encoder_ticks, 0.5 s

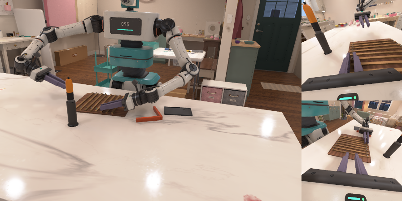R joints 70 54 -95 63 -27 83 -114, 450 -230 97, -22 87 -44, 97 24 0, 25. L joints 31 36 -52 79 -55 43 -89, 507 30 33, 23 -93 -29, -97 -25 1, 13. Torso joints 340. Base. Camera 1454 561 495, -89 -26 -37, -30 95 4
2840,2667,971,2769,1743,2993,755,25,2398,2458,1453,2948,1423,2534,1034,13,340,0,0,2048

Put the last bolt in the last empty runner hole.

2841,2668,971,2771,1743,2992,755,25,2455,2593,1380,3108,1361,2463,1226,0,340,0,0,2048
